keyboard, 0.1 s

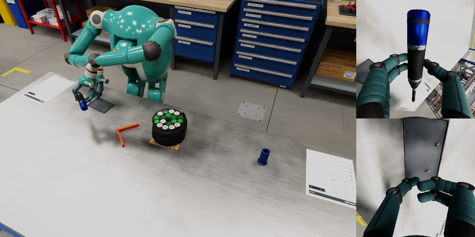R -521 969 1291, -14 95 -29, -42 -32 -85, 0, tips 0 0 146, 12 11 108, -12 11 109. L -528 827 1075, -46 85 -24, -76 -52 -39, 28, tips 0 23 145, 12 -22 146, -12 -22 146. Base. Camera 1007, 0 67 74, 100 1 0

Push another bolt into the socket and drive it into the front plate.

L> a12 f11 w3 k4 e6 l4 x15
